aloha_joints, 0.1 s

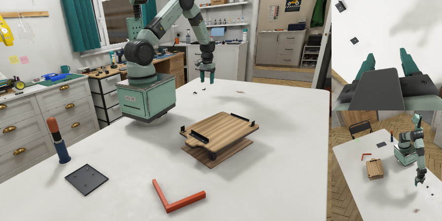R joints -74 48 0 101 0 31 -8, 135 444 117, 0 0 -100, 99 -14 0, 62. Camera 717 -763 517, -57 71 -41, 80 59 -8
[-1.295, 0.832, -0.004, 1.769, 0.004, 0.545, -0.145, 0.66]

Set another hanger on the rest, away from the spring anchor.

[-1.395, 0.873, 0.004, 1.698, -0.006, 0.575, -0.091, 0.66]
